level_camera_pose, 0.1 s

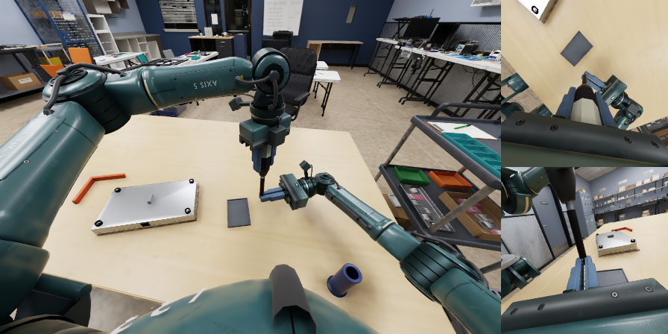R 41 407 329, -97 0 -26, -26 0 97, 4. L 33 272 328, 0 100 0, 79 0 62, 33. Base. Head 10 41. Camera 519, 0 66 76, 100 0 0
R510602332403500474474500597004 L508568332500600500579500562033 B500500500 E500500

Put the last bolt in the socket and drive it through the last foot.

R510601332403499474474500597011 L508567332500600500579500562000 E499500
